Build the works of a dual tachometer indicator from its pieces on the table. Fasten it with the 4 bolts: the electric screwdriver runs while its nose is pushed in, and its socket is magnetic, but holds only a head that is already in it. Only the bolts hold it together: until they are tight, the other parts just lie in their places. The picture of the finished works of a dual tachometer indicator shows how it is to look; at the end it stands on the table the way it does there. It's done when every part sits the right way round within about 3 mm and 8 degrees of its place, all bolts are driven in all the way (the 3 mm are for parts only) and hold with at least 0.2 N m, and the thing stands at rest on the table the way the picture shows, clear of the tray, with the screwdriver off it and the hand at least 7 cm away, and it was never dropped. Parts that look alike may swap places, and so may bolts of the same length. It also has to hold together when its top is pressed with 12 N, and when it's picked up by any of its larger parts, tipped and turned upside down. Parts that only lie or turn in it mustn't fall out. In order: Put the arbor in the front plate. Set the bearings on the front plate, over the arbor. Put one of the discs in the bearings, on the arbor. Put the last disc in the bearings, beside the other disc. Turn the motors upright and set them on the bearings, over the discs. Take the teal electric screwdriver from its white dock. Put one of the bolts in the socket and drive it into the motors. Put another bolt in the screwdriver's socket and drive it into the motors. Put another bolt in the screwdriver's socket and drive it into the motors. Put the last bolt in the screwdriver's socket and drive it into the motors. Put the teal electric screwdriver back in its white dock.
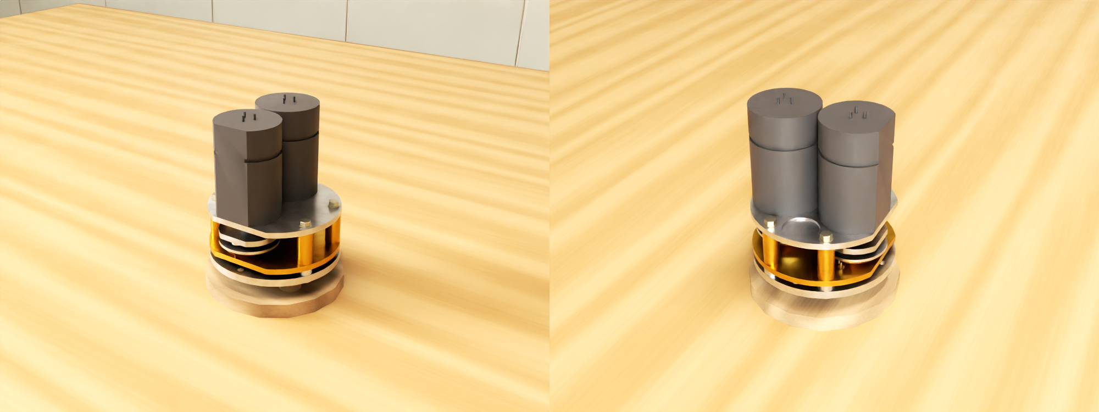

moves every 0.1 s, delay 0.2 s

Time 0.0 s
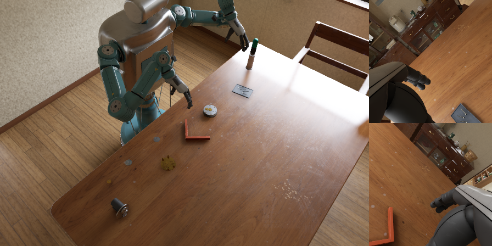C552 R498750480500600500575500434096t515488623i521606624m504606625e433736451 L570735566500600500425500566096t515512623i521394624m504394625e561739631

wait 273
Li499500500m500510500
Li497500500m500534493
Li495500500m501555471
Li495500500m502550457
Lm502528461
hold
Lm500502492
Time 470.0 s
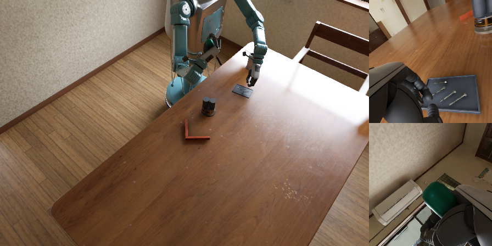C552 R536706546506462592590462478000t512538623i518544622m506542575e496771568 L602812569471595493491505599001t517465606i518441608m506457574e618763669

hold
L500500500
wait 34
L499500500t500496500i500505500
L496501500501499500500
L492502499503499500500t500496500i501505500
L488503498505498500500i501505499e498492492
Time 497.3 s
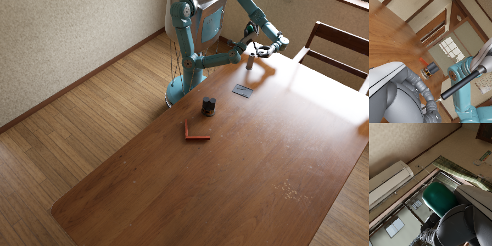C552 R600736620507462592589461478000t512539623i518544622m506542575e512792600 L615785617401493507508488599000t518459605i519447607m507456564e628773697

L498499499t501494497
L498500499
hold
L499500499
L499500499
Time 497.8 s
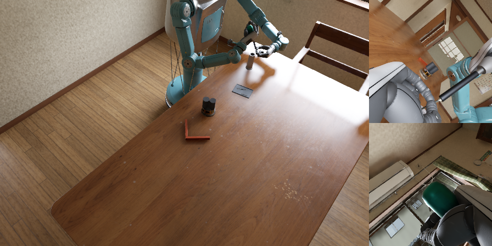C552 R600736620507462592589461478000t512539623i518544622m506542575e512792600 L614784617401493507508488599000t518459606i519447608m507455563e628773697

L499500499502500497500
L500499500504500493500
L502498501505500490500
L502497501506500489500
L502498501507501489500e512488508
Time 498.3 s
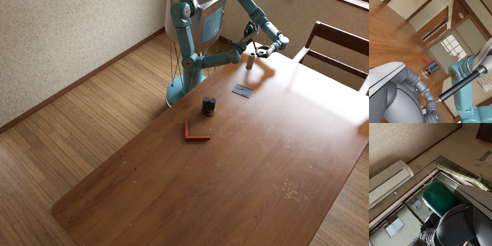C552 R600736620507462592590461478000t512539623i518544622m506542575e512792600 L614784616400499507507484598000t518459606i519447608m507455563e630772699

L502498502506500490500
L502498502502495492500
L501498502497488493500
L501499502493484494500
L501499502492482495500
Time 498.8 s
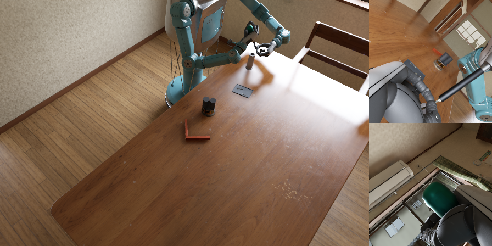C552 R600736620507462592589461478000t512539623i518544622m506542575e512792600 L615784617401515503499475597000t518459606i519447608m507455563e634769707

L500500502493482495500
L500500502493483495500
L500499502492483495500
L499499502492483496500
L499500502493483496500e490504526
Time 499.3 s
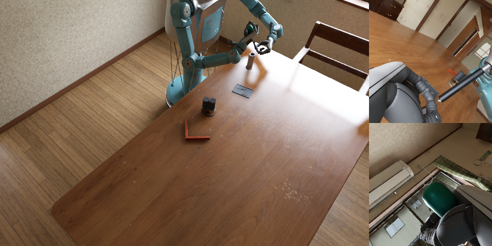C552 R600736620507462592589461478000t512539623i518544622m506542575e512792600 L615784617407523471468490594000t518459606i519447608m507455563e630774724

L499500501493483495500
L499500502493483495500
L499500502492482495500i501506496
L499500501492483495500
L497498500492485496500e477515510
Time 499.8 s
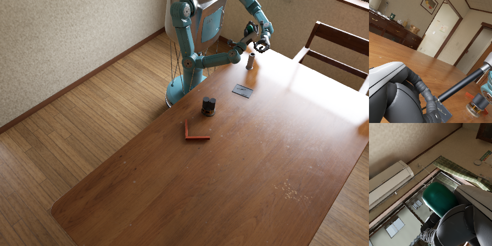C552 R600736620506462592589461478000t511539623i518544622m506542575e512791600 L616784616423525441441506580000t518459606i519447608m507455563e625775736

L497499501493485496500e456531506
L498499502493483495500
L500500501493482495500
L500500501492482495500
L500501501494486496500
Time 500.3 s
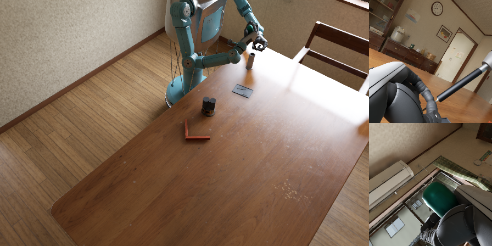C552 R599736620506462592589461478000t511539623i518544622m506542575e512791600 L616783616446522419421521558000t518460606i519447607m507455563e604788739

L501502501
hold
L501502500i501505497
hold
Lt501493496
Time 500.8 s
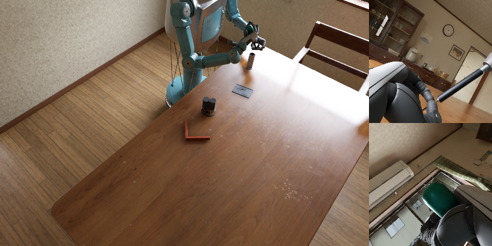C552 R600736620506462592589461478000t511539623i518544622m506542575e512791600 L616784616460518410415528544000t519460606i519447607m507455563e592793737

hold
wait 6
L500500500
R500499500
Lt500493496
Lt500495497i501503498
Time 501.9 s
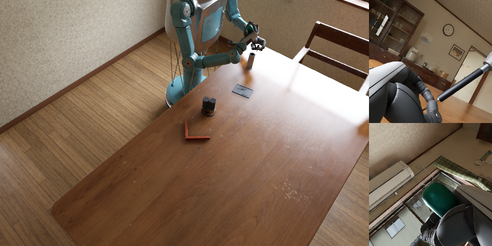C552 R600736620506461592589461478000t511539623i518544622m506542575e512791600 L616784616460518410415528544000t519460606i519447607m507455563e592793737

Lt500499500i500501500
Lt500501500i500499500
Lt500502500i499498500
Lt500503500i500497500
Lt500503500i499497500
Lt500505500i499494500m500500502
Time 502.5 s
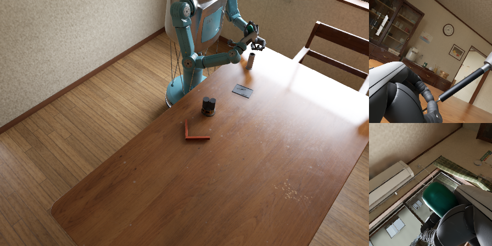C552 R600736620506462592589461478000t511539623i518544622m506542575e512791600 L616784616460518410415528544000t519461606i519446607m507455563e592793737

Lt499504500m500502506
Lm500502507
Lm500501508
L499500500m500500502
Lm500500502
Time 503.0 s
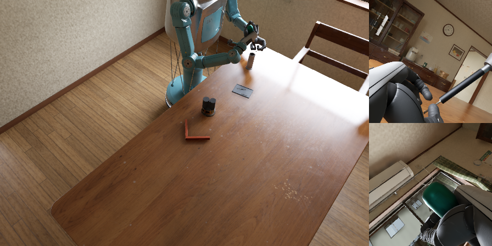C552 R600736620507462592589461478000t511539623i518544622m506542575e512791600 L616784616460518410415528544003t518466606i518440607m507457570e592793737

Lm500500502
hold
hold
Lm499500501
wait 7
L501499501
L501499504
L503498507
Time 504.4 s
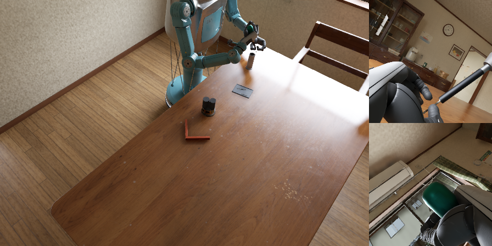C552 R600736620507462592590461478000t511539623i518544622m506542575e512791600 L616784616460518410415528544003t518466606i518439607m506457574e592793737

L505497511
L507497514
L507497515
L506497514
L504498511
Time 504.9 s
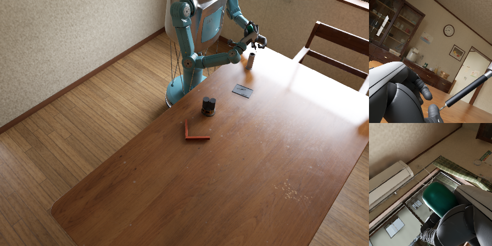C552 R600736620507462592590461478000t511539623i518544622m506542575e512791600 L619783622460518410415528544003t518466606i518439607m506457574e595790743

L502499507
hold
hold
L500500500
hold
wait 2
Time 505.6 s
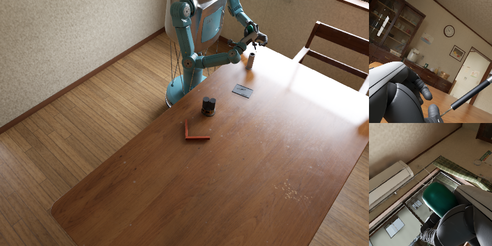C552 R600736620507462592589461478000t511539623i518544622m506542575e512791600 L620782625460518410415528544003t518466606i518439607m506457574e598787747

hold
hold
hold
hold
hold
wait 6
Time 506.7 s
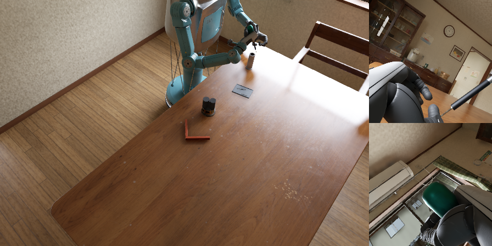C552 R600736620507462592590461478000t511539623i518544622m506542575e512791600 L620782625460518410415528544003t518466606i518439607m506457574e598787747

hold
hold
hold
hold
hold
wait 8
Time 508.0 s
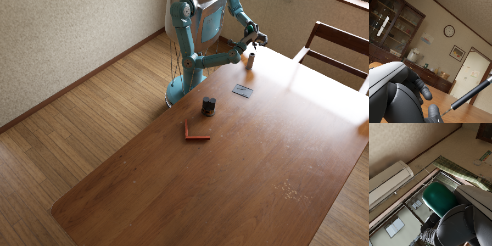C552 R600736620507462592589461478000t511539623i518544622m506542575e512791600 L620782625460518410415528544003t518466606i518439607m506457574e598787747

hold
hold
hold
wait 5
R500498500 L500499500
R500494500 L500496500
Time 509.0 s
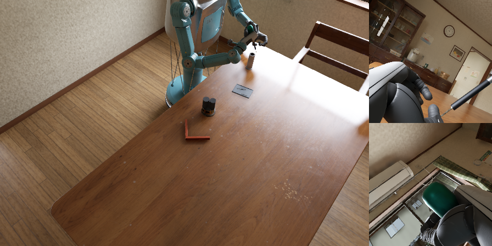C552 R600736620507462592590461478000t511539623i518544622m506542575e512791600 L620782625460518410415528544003t518466606i518439607m506457574e598787747

R500488500e500495487 L500492500
R500479501e501492480 L500486499
R501470501 L500481499
R501463501 L500478500
R500460501 L499479501
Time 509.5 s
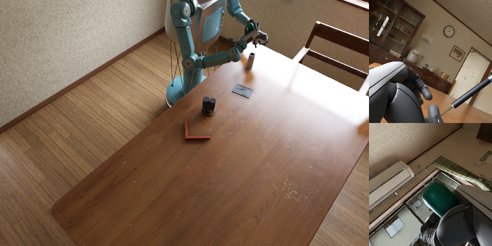C552 R600730620506462592589461478000t511539623i518544622m506542575e513789594 L620778625460518410415528544003t518466606i518439607m506457574e594790745

R499462500 L499484500
R499468499 L500490500
R500477499
R500485500 L500499500
R500493500
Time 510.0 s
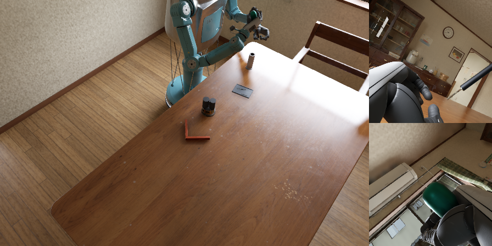C552 R600711620506462592590461478000t511539623i518544622m506542575e518782585 L620770625460518410415528544003t518466606i518439607m506457574e592791742

R499497500
hold
hold
hold
hold
B501495500
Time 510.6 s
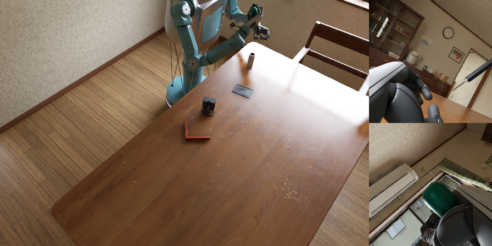C552 R600709620506462592590461478000t511539623i518544622m506542575e518782584 L620770625460518410415528544003t518466606i518439607m506457574e592791742

B502486500
B504475500
B506465500
B507456500
R500500499499500500500 B508449500
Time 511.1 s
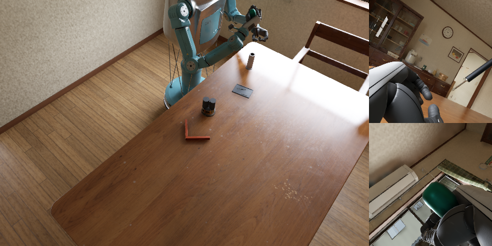C552 R595709612506462592590461478000t511539623i518544622m506542575e513782576 L615770617460518410415528544003t518466606i518439607m506457574e587791733

B509443500
B510438501
B511435501
B511434500
B510434500
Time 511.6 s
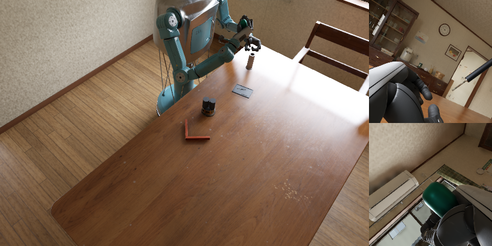C552 R578709584506462592590461478000t511539623i518544622m506542575e496781549 L598770589460518410415528544003t518466606i518439607m506457574e570791706

B510435500
B510439500
B509444500
B508451501
B507458501
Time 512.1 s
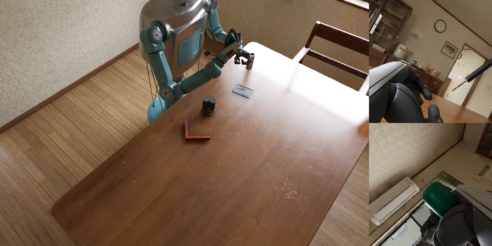C552 R559709554506462592590461478000t511539623i518544622m506542575e478781519 L580770560460518410415528544003t518466606i518439607m506457574e551791677

B505467500
B504476500
B502487500
hold
hold
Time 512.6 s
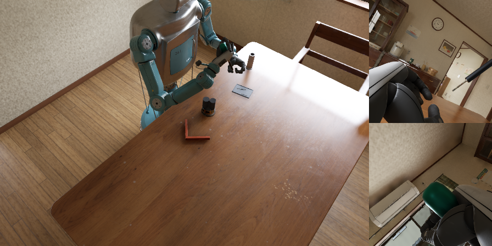C552 R551709540506462592590461478000t511539623i518544622m506542575e470781505 L571770546460518410414528544003t518466606i518439607m506457574e542791663

hold
hold
hold
hold
hold
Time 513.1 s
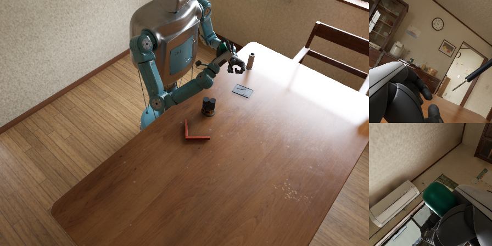C552 R551709541506462592590461478000t511539623i518544622m506542575e470781506 L571770546460518410414528544003t518466606i518439607m506457574e543791663

hold
hold
hold
hold
hold
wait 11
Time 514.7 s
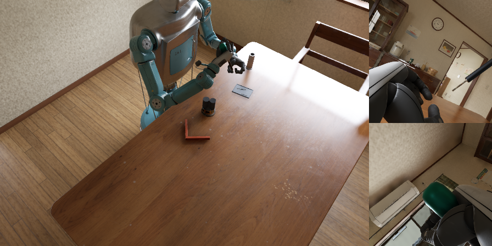C552 R551709541506462592590461478000t511539623i518544622m506542575e470781506 L571770546460518410414528544003t518466606i518439607m506457574e543791663

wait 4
L500500499501501499500
L499501497503504498500
L499503493506508496500t500499499i500501500
L498504490509512495500t500497498i501503499m500500499
R500499500499500501500 L497505486511516493500t500494498i501505498m501500497
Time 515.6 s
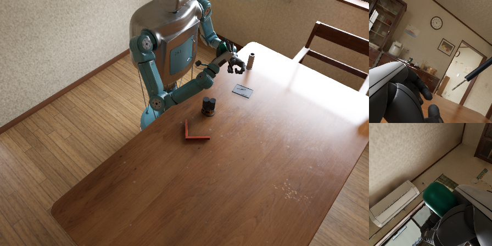C552 R551709541506462592590461478000t511539623i518544622m506542575e470781506 L571770545457521412417528548003t518466606i518439607m506457574e548790663

R500499501498500502500 L497507483514519491500t500494498i501505498
R500498501496501505500 L496508482515520489500i500504498m500500497
R499496501494501508500 L495509482515521488500t499503502i499497502m500500502
R498496502492501510500 L494508482514521487500
R498499503491501512500 L494507482512521486500
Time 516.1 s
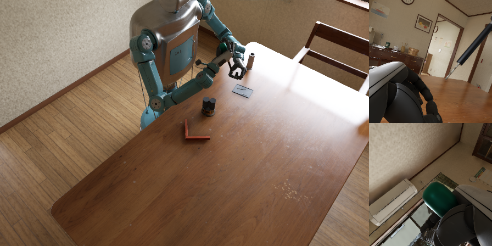C552 R551709541509466593591465479000t511539623i518544622m506542575e467778499 L568775538439547436440525576000t518460604i519445605m506457570e574778654

R496507502491502513500 L493507481509521484500t500502501m500499502
R494516500492502512500 L493507481508521483500
R493527498493501511500 L493507481507521482500
R493535498493501509500 L493508482507521482500
R494540498493501508500 L492509482506521482500
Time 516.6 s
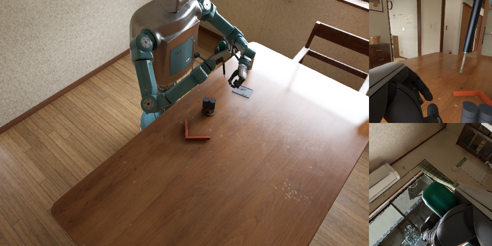C552 R550713542516481597596482480000t511539623i518544622m506542575e458766486 L565780530438573472480520596001t517465607i518441608m507456574e584770633

R494540499494501507500 L492509481506521482500
R495539499496500505500e483508505 L492510481504520482500
R497536500497500503500 L491510482501520481500
R498533500498500502500 L491510484499520481500
R499531501 L491509484497521481500
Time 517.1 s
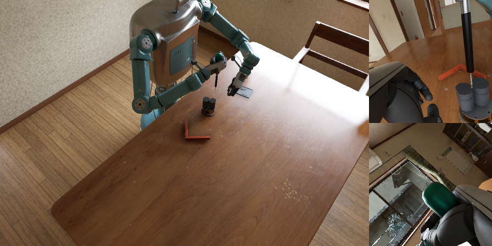C552 R547734541519491598598492480000t511539623i518544622m506542575e448771488 L562786521459591499522510597001t517465607i518441608m507456574e585761612

R499528500 L491511485495520482500
R500524500 L491513486495519483500
R500518500 L493515488496517486500
R500512500 L494516491497513489500
R500506500 L497515494498508493500
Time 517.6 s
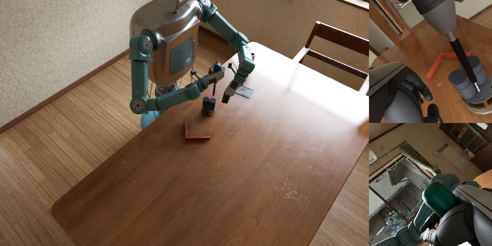C552 R547749541519492598598493480000t511539623i518544622m506542575e445777495 L559792513491600502557503582001t517465607i518441608m507456574e581757600

L499514497499504496500
R500500500499500501500 L500509498
hold
hold
L499500501
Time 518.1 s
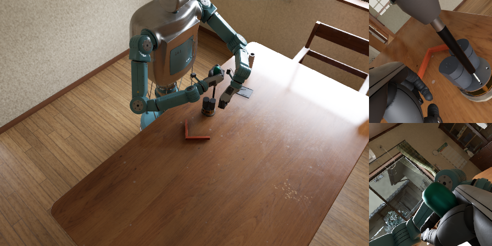C552 R547751541519493598598494480000t511539623i518544622m506542575e444778496 L558798511501600501566499575001t517465607i518441608m507456574e579758597

hold
L500500500
hold
hold
hold
hold
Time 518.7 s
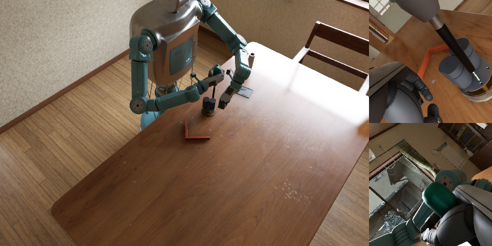C552 R546751541519493598598494480000t511539623i518544622m506542575e444778496 L558798511501600501565499576001t517465607i518441608m507456574e579758598

hold
hold
hold
hold
hold
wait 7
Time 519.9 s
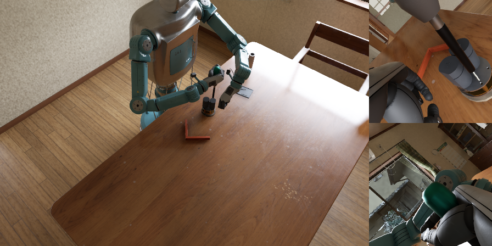C552 R546751541519493598598494480000t511539623i518544622m506542575e444778496 L558798511501600501565499576001t517465607i518441608m507456574e579758598

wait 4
R501501501
R502503502
R502504502
hold
R500501500
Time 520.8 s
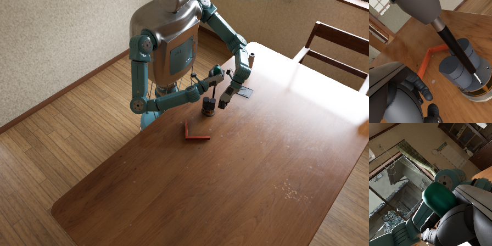C552 R547752542519493598598494480000t511539623i518544622m506542575e445779496 L558798511501600501565499576001t517465607i518441608m507456574e579758598

R500501500
R500501500
R500501500
R499501500
R499501500
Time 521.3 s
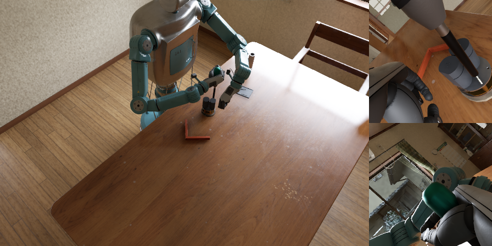C552 R547753542519493598598494480000t511539623i518544622m506542575e445779497 L558798511501600501565499576001t517465607i518441608m507456574e579758598

R499501500
R500501499
R500501499
R499502499
hold
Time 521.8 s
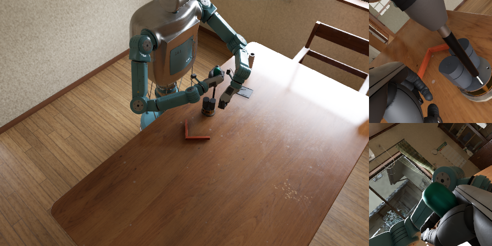C552 R547754542519493598598494480000t511539623i518544622m506542575e444779497 L558798511501600501565499576001t517465607i518441608m507456574e579758598

R499503500
R500500500
R500500500500500500500
hold
hold
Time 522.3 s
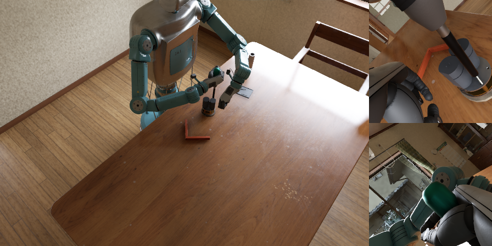C552 R547754542519494598598494480000t511539623i518544622m506542575e444779497 L558798511501600501565499576001t517465607i518441608m507456574e579758597

hold
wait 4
R499501499
R499501500
R500500501501500500500
R499500501
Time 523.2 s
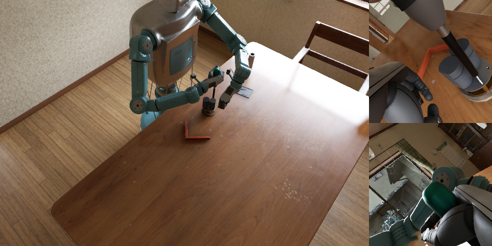C552 R546754542520494598598493480000t511539623i518544622m506542575e444779497 L558798511501600501565499576001t517465607i518441608m507456574e579758598

R498500500
R498500498
R499499497
R501499497
R503500497
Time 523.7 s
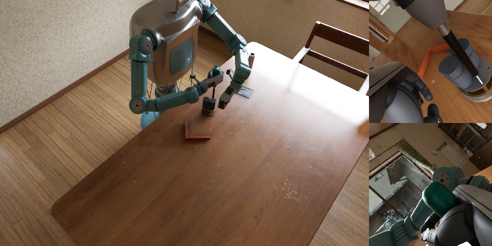C552 R546754541519493598598494480000t511539623i518544622m506542575e443779497 L558798511501600501565499576001t517465607i518441608m507456574e579758598

R504500499
R504499500
R503500501
R502500502
R501500503
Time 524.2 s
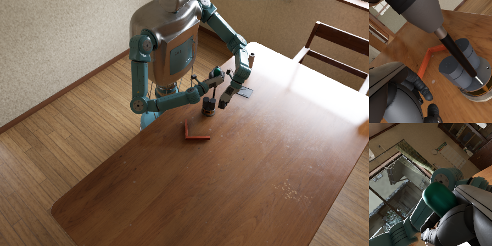C552 R547754541519492598598494480000t511539623i518544622m506542575e445779497 L558798511501600501565499576001t517465607i518441608m507456574e579758598

R500500504
R499500504
R498500503
R496499501
R496499500
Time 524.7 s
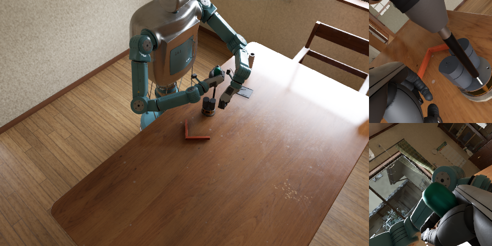C552 R547754542519493598598494480000t511539623i518544622m506542575e445779497 L558798511501600501565499576001t517465607i518441608m507456574e579758598

R496500499
R497501498
R499501497
R502501497
hold
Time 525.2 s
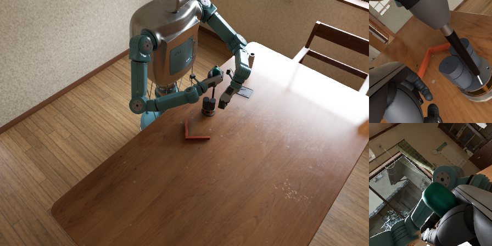C552 R546754542520492598598493480000t511539623i518544622m506542575e443780498 L558798511501600501565499576001t517465607i518441608m507456574e579758598

R502500500
hold
R501500500
hold
hold
